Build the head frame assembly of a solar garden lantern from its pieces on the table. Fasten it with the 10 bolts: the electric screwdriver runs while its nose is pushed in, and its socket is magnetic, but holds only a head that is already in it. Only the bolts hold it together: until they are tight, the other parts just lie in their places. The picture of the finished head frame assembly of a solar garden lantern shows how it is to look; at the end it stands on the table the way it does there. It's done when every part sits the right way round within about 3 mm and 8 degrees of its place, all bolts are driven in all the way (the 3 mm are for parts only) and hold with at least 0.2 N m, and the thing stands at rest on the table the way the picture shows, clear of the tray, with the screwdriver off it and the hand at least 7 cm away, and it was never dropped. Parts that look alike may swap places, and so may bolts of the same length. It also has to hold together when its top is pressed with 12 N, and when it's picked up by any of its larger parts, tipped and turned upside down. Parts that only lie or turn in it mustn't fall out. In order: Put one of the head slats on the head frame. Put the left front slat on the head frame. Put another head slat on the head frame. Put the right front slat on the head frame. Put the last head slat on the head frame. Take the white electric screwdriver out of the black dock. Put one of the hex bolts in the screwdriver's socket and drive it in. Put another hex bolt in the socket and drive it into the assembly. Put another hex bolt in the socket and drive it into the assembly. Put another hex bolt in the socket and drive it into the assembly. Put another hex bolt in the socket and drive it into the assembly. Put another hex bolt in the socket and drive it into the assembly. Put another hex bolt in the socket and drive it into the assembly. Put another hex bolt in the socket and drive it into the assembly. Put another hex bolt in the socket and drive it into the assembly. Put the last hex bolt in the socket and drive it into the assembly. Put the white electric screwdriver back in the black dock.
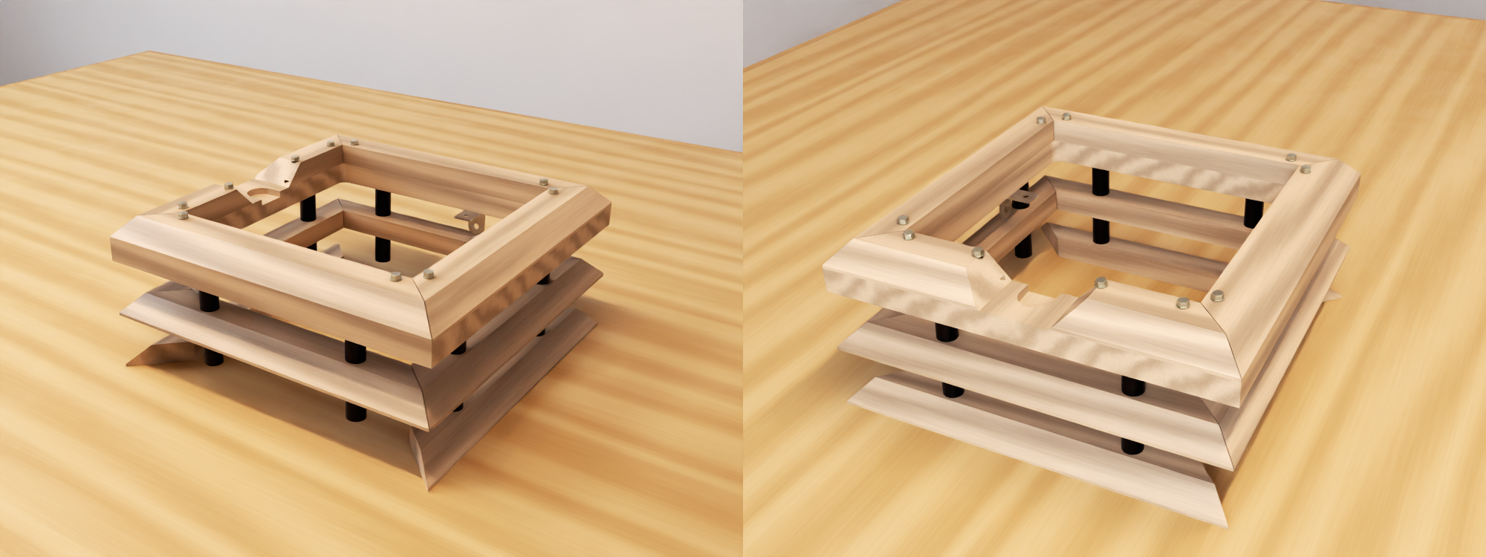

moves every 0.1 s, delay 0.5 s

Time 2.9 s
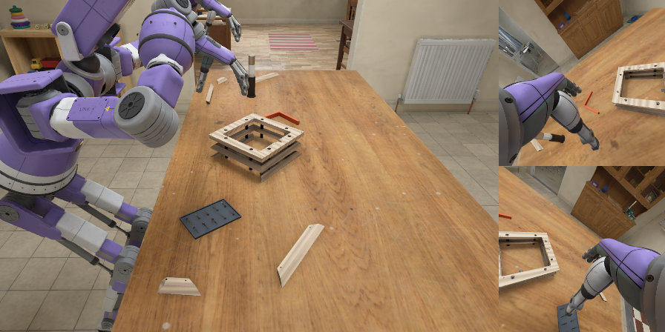C533 R480570462500600500600500500096t515488623i521606624m504606625r487607622e448561399 L475561566500600500400500500096t515512623i521394624m504394625r487393622e418572597

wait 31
Ri499500500m500492500r500498500
Ri497500500m500470494r500475500
Ri495500500m501447474r501445484
Ri495500500m502450454r502441458
Rm502471458r503463446
Rr501490465
Rr501499485
Rm500500498r500500496
Rm500500499
hold
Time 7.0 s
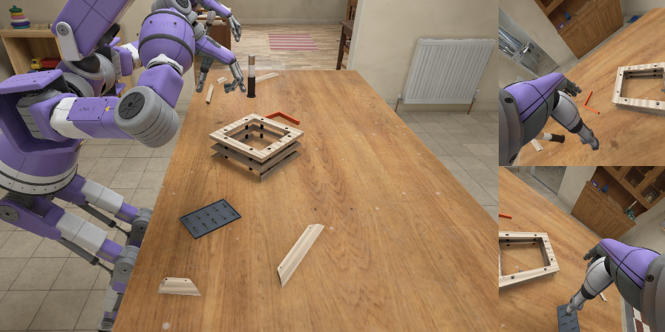C533 R480570462500600500600500500073t515488623i516605624m505547589r489544592e448561399 L475561566500600500400500500096t515512623i521394624m504394625r487393622e418572597

hold
hold
hold
hold
hold
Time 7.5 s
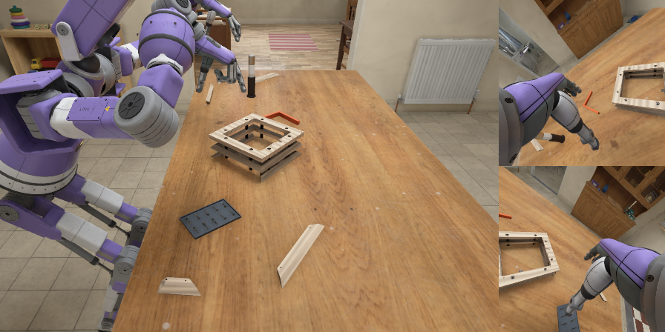C533 R480570462500600500600500500072t515488623i515605624m506544575r490540566e448561399 L475561566500600500400500500096t515512623i521394624m504394625r487393622e418572597

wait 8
R500501502t500505502i500490502
R501504505t500510501i500484500e500498501
R503510510t500511501i500484497e500496501
R506516515t500511500i500488490e499493502
R507523522t500510495i501489483e500489505 Le501501500
R507529527t500511488i501490487e501487510
R507529530t500512483i500497493e503488515
R508532531501501500500t500510487i500498499
R509531532t500506498i501494498m500500499r500500499
R509532532t500513500i502485495m500500497r500500497
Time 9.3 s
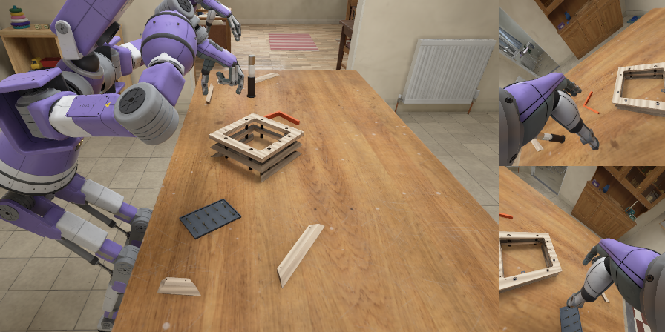C533 R482575467500600500600500500047t515502624i515583618m506544575r490540566e448558400 L474561566500600500400500500096t515512623i521394624m504394625r487393622e418572597

R509532531t502521495i504480491
R508532532t501517493i502487495m500500497r500500497
R508531531t500491498i498513505m500500502r500500502
R507532532500501500500i497517507
R507529530i498515505
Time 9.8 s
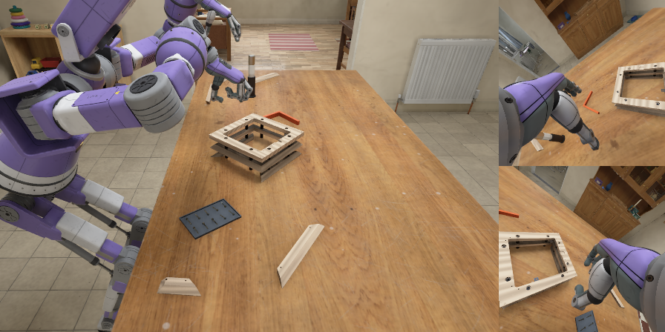C533 R487591483500600500600500499026t516518609i517573607m506544574r490540566e453559411 L475561566500600500400500500096t515512623i521394624m504394625r487393622e418572597

R506525527
R505520521
R504515514
R502509509
hold
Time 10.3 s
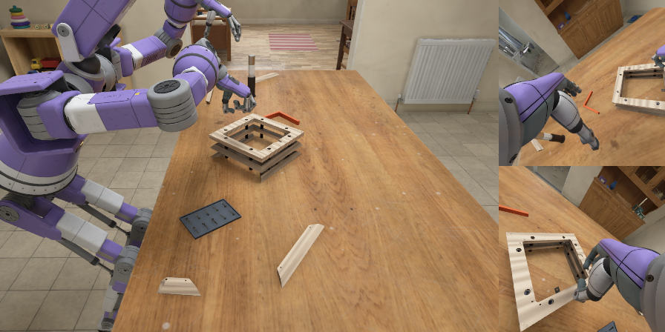C533 R491608500499600500600501498022t516521606i517573607m506544574r490540565e457567427 L475561566500600500400500500096t515512623i521394624m504394625r487393622e418572597

hold
hold
hold
hold
hold
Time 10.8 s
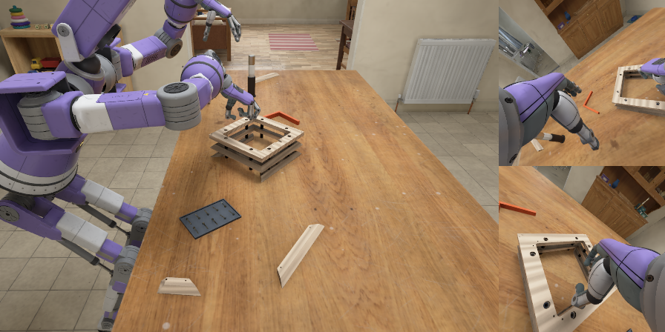C533 R493616509500600500600500498026t516519606i517576608m506544574r490540566e457570434 L475561566500600500400500500096t515512623i521394624m504394625r487393622e418572597

hold
B499502500
B499504500
B498507500
B497510500
B496513500
B495515500
B494517500
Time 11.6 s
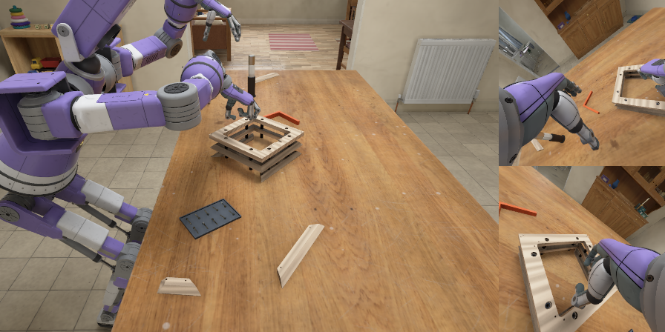C533 R493616509500600500600500498026t516519606i517576608m506544574r490540566e457570435 L474560567500600500400500500096t515512623i521394624m504394625r487393622e418572597

B493520500
B493522500
R500500501 B492524500
B492526500
B491528500
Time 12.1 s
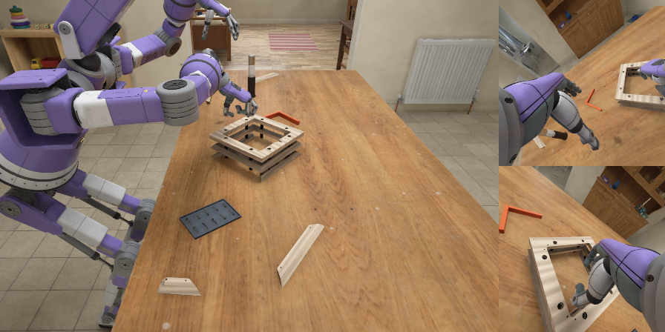C533 R491616517500600500600500498026t516519606i517576608m506544574r490540566e455570442 L472560575500600500400500500096t515512623i521394624m504394625r487393622e416572604

B490530500
B490532500
B489534500
B489535500
B488536499
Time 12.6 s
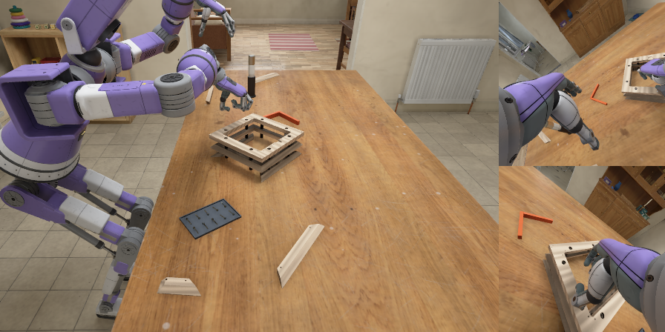C533 R487616530500600500600500498026t516519606i517576608m506544574r490540566e450570455 L468560587500600500400500500096t515512623i521394624m504394625r487393622e411572618

B488537500
B488538500
B487540500
B487540500
B487540500
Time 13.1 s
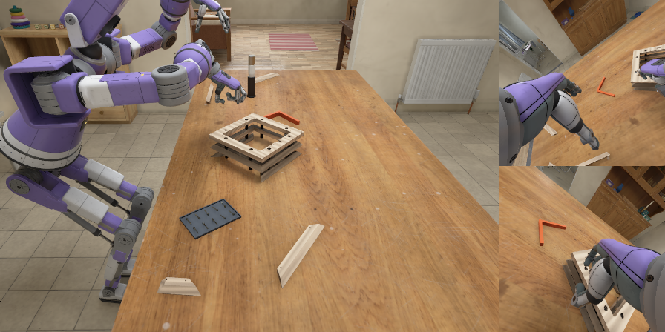C533 R480616550500600500600500498026t516519606i517576608m506544574r490540566e444570473 L461561607500600500400500500096t515512623i521394624m504394625r487393622e406572636

B487541500
B487541500
B487541500
B487540500
B487540500
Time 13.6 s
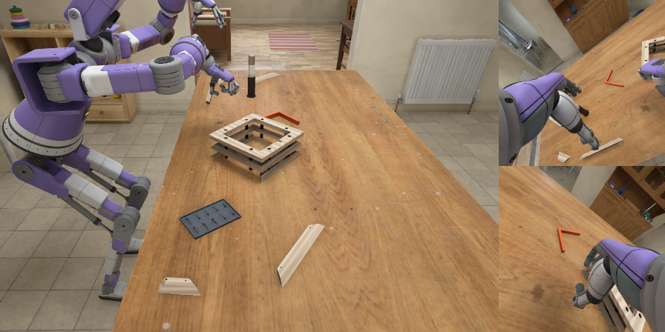C533 R473616571500600500600500498026t516519606i517576608m506544574r490540566e438570494 L454560628500600500400500500096t515512623i521394624m504394625r487393622e399572657

B487539500
B487540499
B488538499
B488538500
B488536500
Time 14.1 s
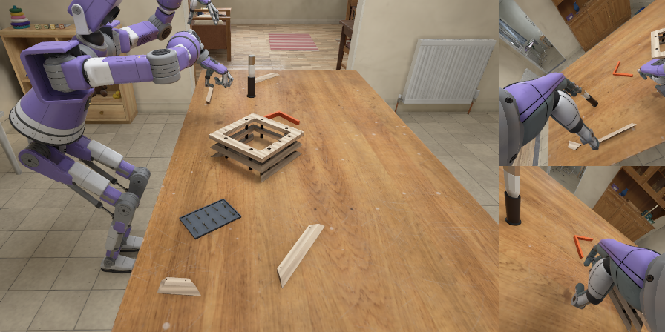C533 R467616591500600500600500498026t516519606i517576608m506544574r490540566e431570516 L448561648500600500400500500096t515512623i521394624m504394625r487393622e392572678

B489534500
B489533500
B489532500
B490530500
B491528500
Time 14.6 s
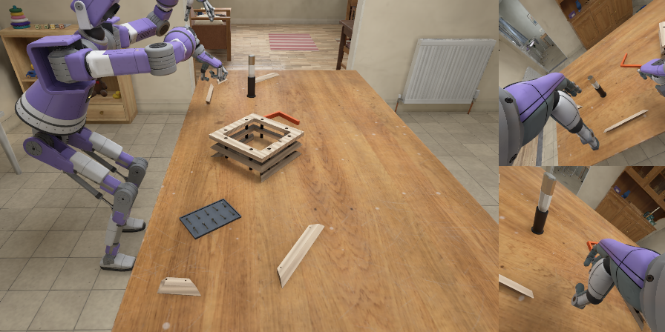C533 R460616613500600500600500497026t516519606i517576608m506544574r490540566e424570536 L441561670500600500400500500096t515512623i521394624m504394625r487393622e386572699

B492526500
B493523500
B493521500
B493520500
B494517500
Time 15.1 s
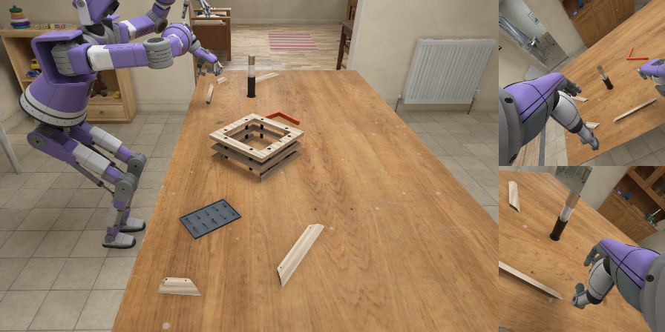C533 R455616628500600500600500497026t516519606i517576608m506544574r490540566e419570553 L436560685500600500400500500096t515512623i521394624m504394625r487393622e380572715

B496514500
B497512500
B497509500
B498507500
B499504500
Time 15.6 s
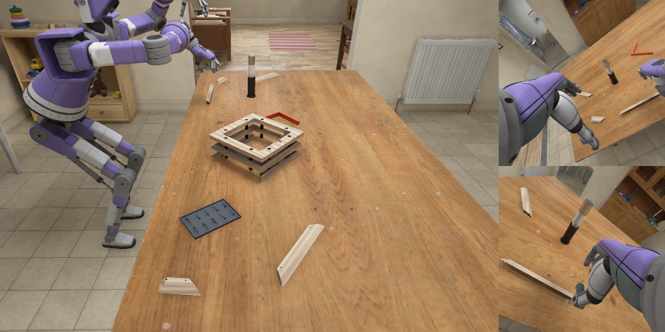C533 R451616639500600500600500497026t516519606i517576608m506544574r490540566e415570564 L432561697500600500400500500096t515512623i521394624m504394625r487393622e377572726

hold
hold
hold
hold
hold
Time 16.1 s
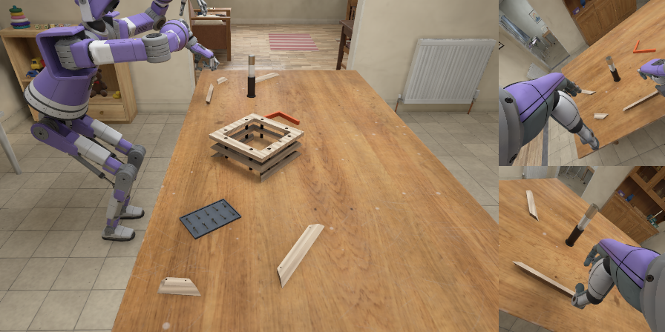C533 R450616643500600500600500497026t516519606i517576608m506544574r490540566e414570568 L432561700500600500400500500096t515512623i521394624m504394625r487393622e375572731

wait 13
R500504501
R500511502
R500520504
R500527506
R500528507500499500500
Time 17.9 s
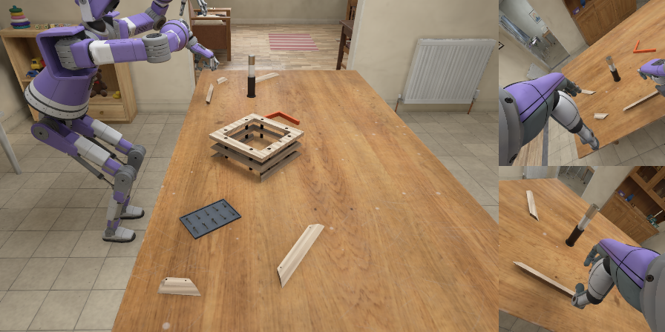C533 R450616643500600500600500497026t516519606i517576608m506544574r490540566e414570568 L432561700500600500400500500096t515512623i521394624m504394625r487393622e375572731

R500523506
R500516503
hold
R499502500
hold
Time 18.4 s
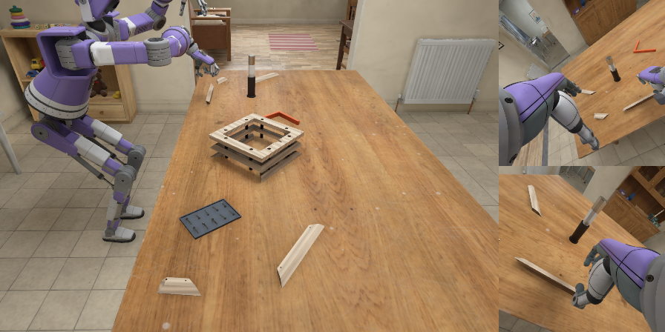C533 R451628646499600500600501498026t516519606i517576608m506544574r490540566e414576571 L432561700500600500400500500096t515512623i521394624m504394625r487393622e375572731

R500500500
hold
hold
hold
hold
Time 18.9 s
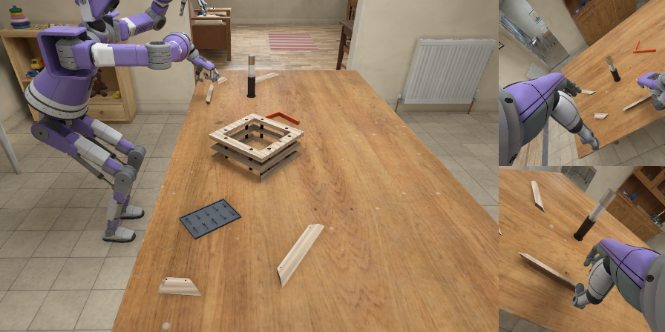C533 R450631646500600500600500498026t516519606i517576608m506544574r490540566e414578571 L432561700500600500400500500096t515512623i521394624m504394625r487393622e375572731

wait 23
R500501500500500499500t501502500i500497500
R500507502500500497500t501505500i500495500
R499514505500500496500i500495500
R497522508500500493500i500496500
R497526509500501491500t500501500i500498500
R497525507500501492500
R498521505500500495500t500499500i501498500e497519505
R498516502t500502499i501496498m500500498r500500498e497521501
R497511501t500501500i500501500m500500501r500500501
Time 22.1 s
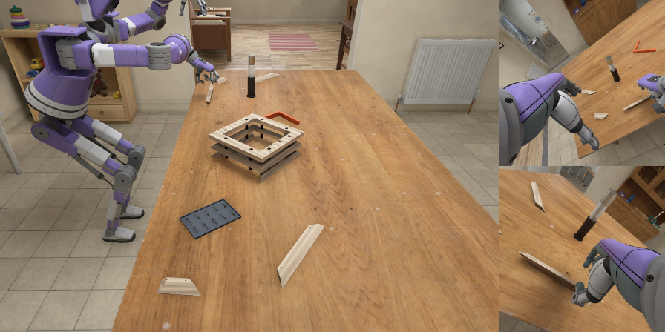C533 R450635648504600500600496498019t517523606i517571608m506544574r490540566e414581574 L432561700500600500400500500096t515512623i521394624m504394625r487393622e375572731

R496505500i499502500m500500501r500500501
R494502501
R494500501
R494499500
R494499500e499507499
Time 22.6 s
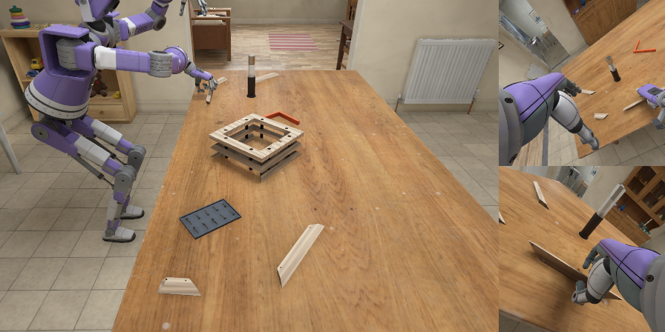C533 R449646650514599499599486498016t517524606i518567607m506544573r490540565e412589576 L432561700500600500400500500096t515512623i521394624m504394625r487393622e376572731

R495500500
R495501501
R495500501
R494501500
R495501499
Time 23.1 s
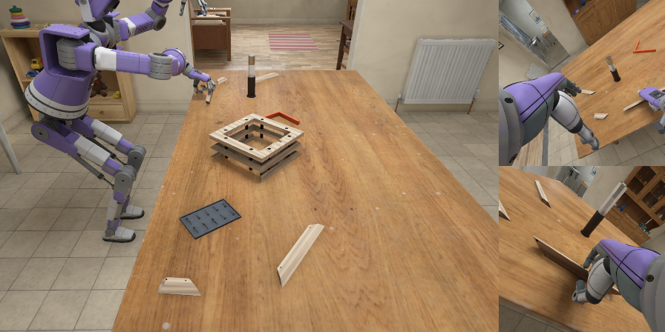C533 R447646651514599499599486498017t517525606i517570607m506544574r490540566e412591576 L432561700500600500400500500096t515512623i521394624m504394625r487393622e376572731

R495500499
R495500500
R496500501
R497500501
R498500500
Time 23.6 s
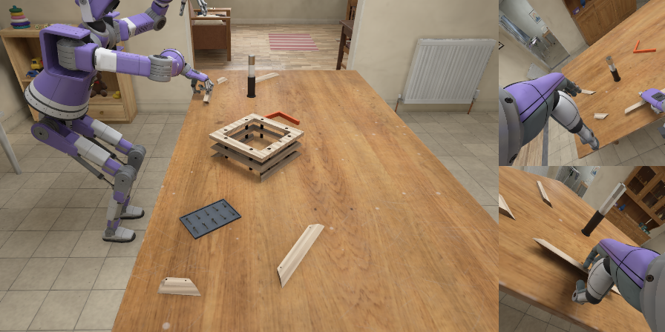C533 R444647651514599499599486498017t517525606i517570607m506544574r490540566e412592576 L432561700500600500400500500096t515512623i521394624m504394625r487393622e376572731

hold
hold
hold
hold
hold
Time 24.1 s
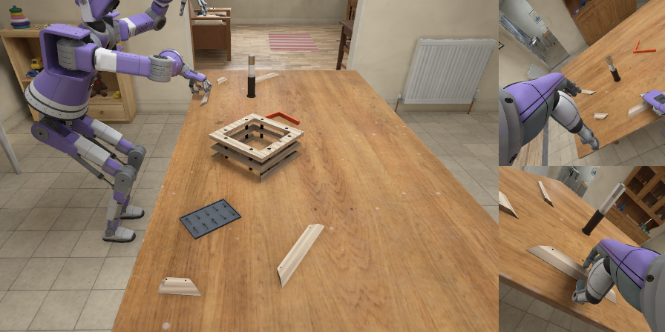C533 R442647651514599499599486498017t517525606i517570607m506544574r490540566e412592576 L432561700500600500400500500096t515512623i521394624m504394625r487393622e376572731

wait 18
R501500500
R503500500500500502500
R505501500500500504500t500495500i500504500
R508503500500500507500
R510504500501500508500
R509505500501500507500t499497500i499503500
R505506500500499505500
R502509500
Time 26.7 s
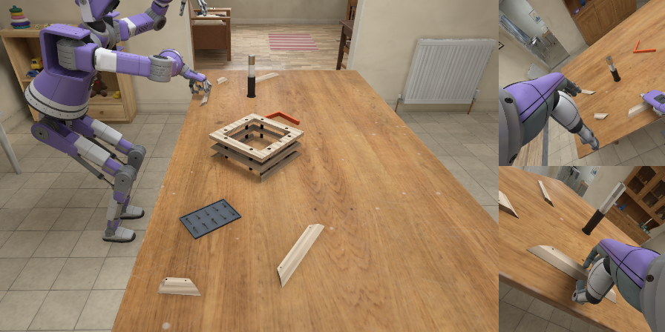C533 R443647651511599499599489498019t517524606i517571607m506544574r490540566e412592576 L432561700500600500400500500096t515512623i521394624m504394625r487393622e376572731

R501510500
R500510500
R500507500
R500505500
R500504499
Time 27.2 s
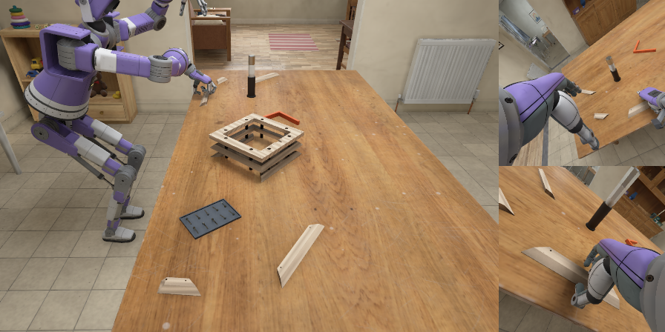C533 R446650651501600500600499498026t516518606i516575607m506544575r490540566e412593576 L432561700500600500400500500096t515512623i521394624m504394625r487393622e376572731

hold
hold
Ri500500501
Rt501500501
hold
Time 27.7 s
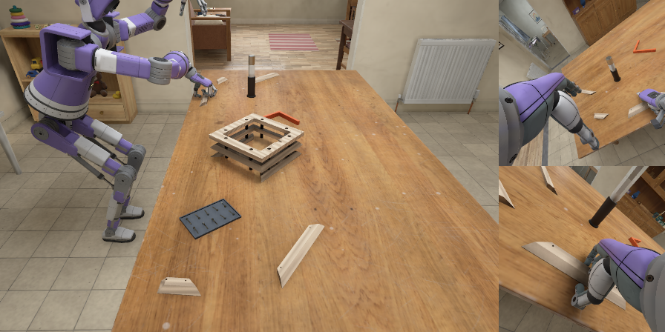C533 R446653651501600500600499499027t516518606i516576607m506544575r490540566e411594576 L431560700500600500400500500096t515512623i521394624m504394625r487393622e376572731

hold
Rt501503500i500497501
Rt501509500i501491501
Rt501506500i500498500
Rt500503499i500497499m500500498r500500498
Rt500504498i501495498m500500497r500500497
R500503500t500505499i501493498m500500497
Rt501506499i501494499m500500497r500500497
Rt501507499i501494499m500500497r500500497
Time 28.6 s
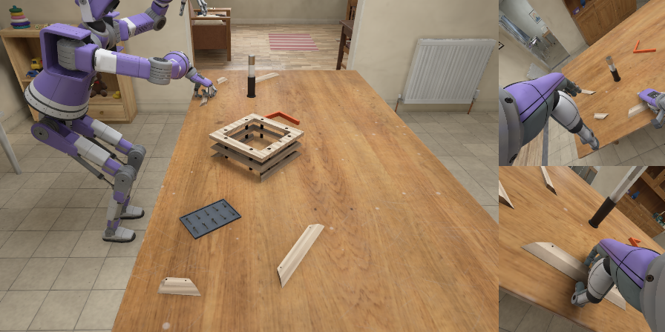C533 R446653651501600500600499499019t517524606i517572607m506544574r490540566e411594576 L432561700500600500400500500096t515512623i521394624m504394625r487393622e376572731

Rm500500497
Rt501507499m500500497r500500497
Rm500500497
Ri501493498m500500497r500501497
Rm500500497r500501497
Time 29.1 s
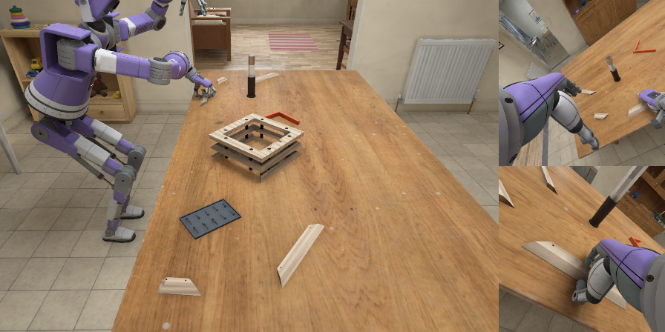C533 R446653651501600500600499499017t517525605i517569606m506544569r490541561e411594576 L431560700500600500400500500096t515512623i521394624m504394625r487393622e376572731

Rm500500497
Rm500501498r500501498
hold
Rm500501499r500501499
Rr500501500
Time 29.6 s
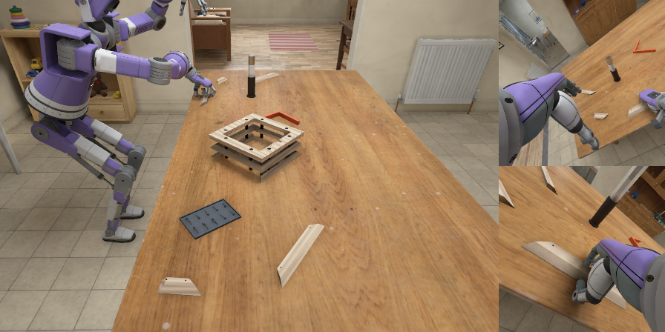C533 R446653651501600500600499499017t517525606i517569607m506544565r490542557e411594576 L432560700500600500400500500096t515512623i521394624m504394625r487393622e376572731

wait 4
R501501500
R501499500
R501496500e499501499
R501490498500501500500
R502484495
R503479491500502500500
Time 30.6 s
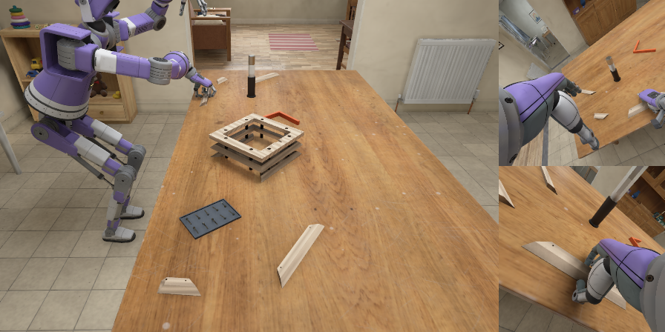C533 R446653651501600500600499499017t517525606i517569607m506545563r490543556e411594576 L432560700500600500400500500096t515512623i521394624m504394625r487393622e376572731

R505474485500503500500t501509497
R507473477500504500500
R511473469500505500500
R513477463500506500500i501493498
R514481458500507500500
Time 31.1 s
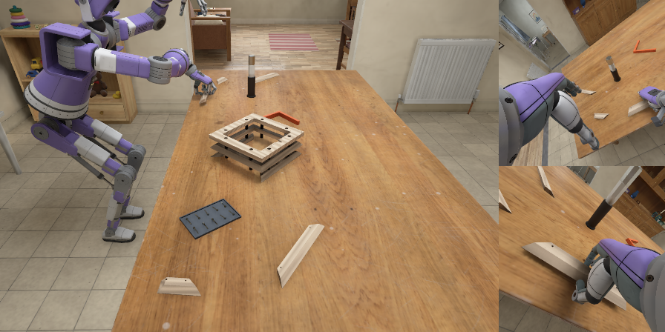C533 R447646648501600500600499496017t517525607i517568607m506545562r490543556e412591574 L432561700500600500400500500096t515512623i521394624m504394625r487393622e375572731

R515486457500507500500t500509496
R517488456500507500500
R517488455499507500500
R515487455499508501500
R515487455500508501500
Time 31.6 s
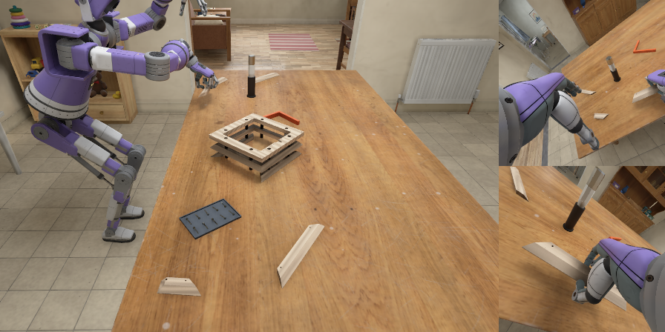C533 R452634632501600500599499487017t517525607i517569607m506545562r490543556e413584560 L432561700500600500400500500096t515512623i521394624m504394625r487393622e375572731

R516488456500507500500
R517488455500507500500
R517488455499508500500
R516488456499508500500
R516488455500508500500
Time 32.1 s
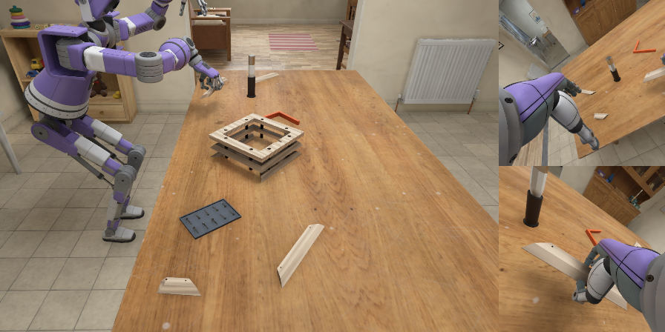C533 R461627605501600500596499472017t517525607i517569607m506545562r490543556e410580542 L432561700500600500400500500096t515512623i521394624m504394625r487393622e375572731

R515488455500507500500
R515488455500507500500
R516489453500508500500
R517491453500508499500
R518493454499508499500
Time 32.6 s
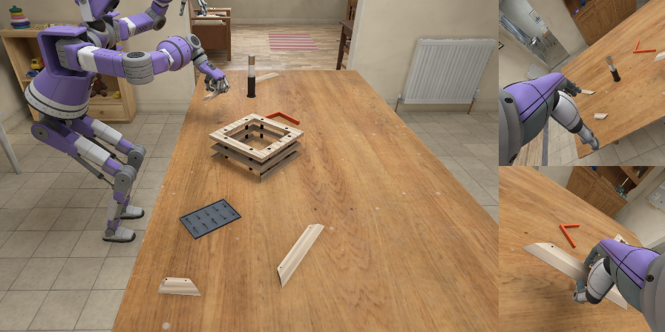C533 R469620581501600500591500459017t517525607i517569607m506545562r490543556e404577529 L432561700500600500400500500096t515512623i521394624m504394625r487393622e375572731

R517496455499507500500i501493498
R517499455500507500500
R516501454500508499500
R515503456500508499500
R514506461500507500500
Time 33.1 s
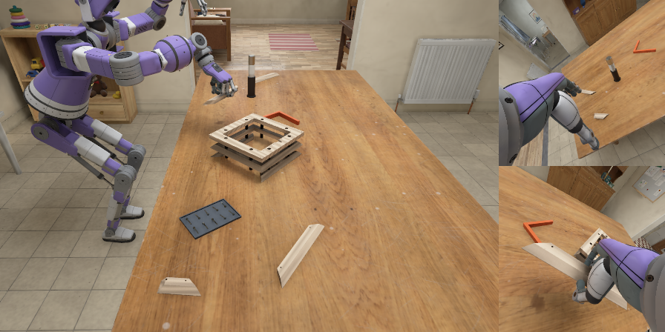C533 R477616557501600500585499447017t517525607i517569607m506545562r490543556e399574520 L432560700500600500400500500096t515512623i521394624m504394625r487393622e375572731

R512509467500506500500
R508512477499504499500
R505512486499502499500
R502510493
R500505498
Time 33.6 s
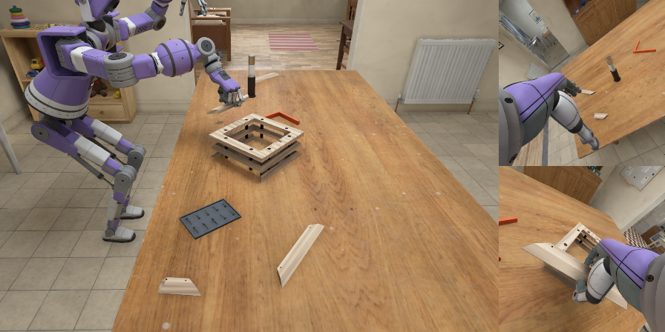C533 R485618534500600500577500436017t517526606i517569607m506545562r490543556e396575517 L432561700500600500400500500096t515512623i521394624m504394625r487393622e375572731

R499502500
hold
hold
R500500500
hold
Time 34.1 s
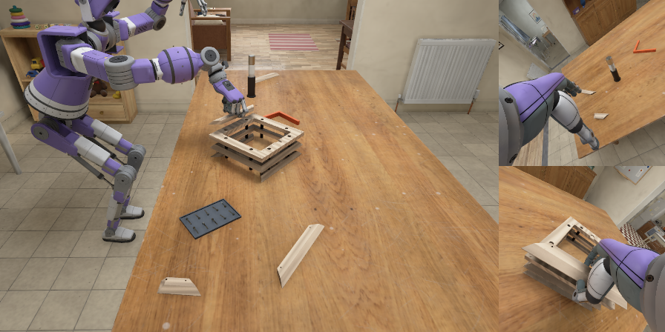C533 R486622528501600500575499434017t517526606i517569607m506545562r490543556e396577517 L432561700500600500400500500096t515512623i521394624m504394625r487393622e375572731

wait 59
R500501500501500500500
R500502499502501500500
R499504498503501500500
R499506498503500500500
R500508498503500500500
R500508499
R500507499
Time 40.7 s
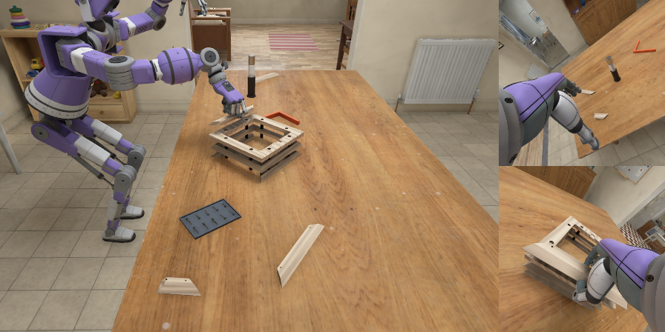C533 R486623528501600501575500434017t517526606i517569607m506545562r490543556e396577517 L432561700500600500400500500096t515512623i521394624m504394625r487393622e375572731

R501507499
R502506499
R502504499
R502503499
hold
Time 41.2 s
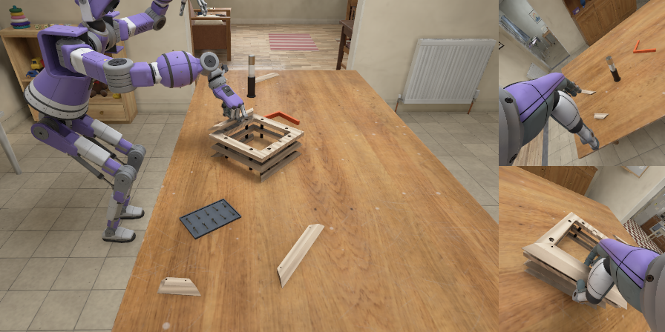C533 R486626528501600505575502434017t517526606i517569607m506545562r490543556e395579516 L432561700500600500400500500096t515512623i521394624m504394625r487393622e375572731

R501502500
R501502500
R500502500
R500502500i501493498
hold
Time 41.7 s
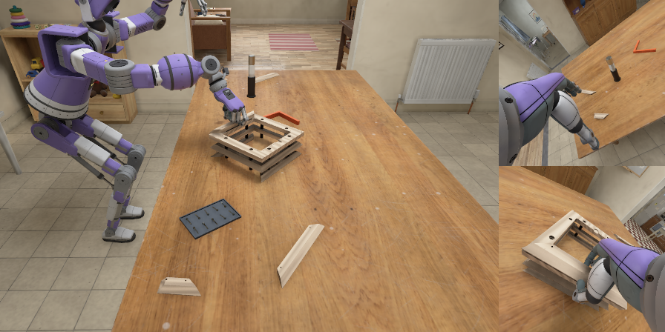C533 R487629527501600505575502434017t517526606i517569607m506545562r490543556e396580517 L432561700500600500400500500096t515512623i521394624m504394625r487393622e375572731

hold
R500501500
hold
hold
hold
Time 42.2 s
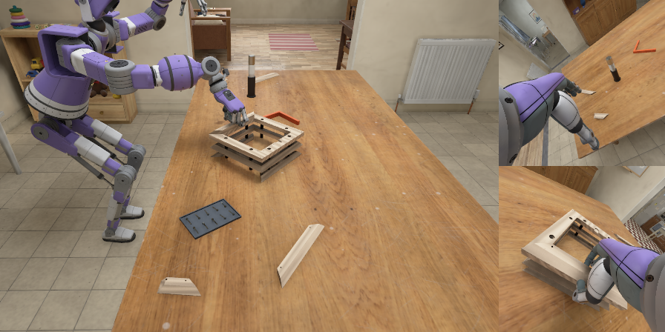C533 R487629527501600505575502434017t517526606i517569607m506545562r490543556e396580517 L432561700500600500400500500096t515512623i521394624m504394625r487393622e375572731

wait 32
Rt501507497i501494498
Rt500503499i500497499
Rt500499500i500501500
hold
Rt500498500i500502500
Rt500496500i500503500m500500501
Rt499494500i499505500m500499504r500498504
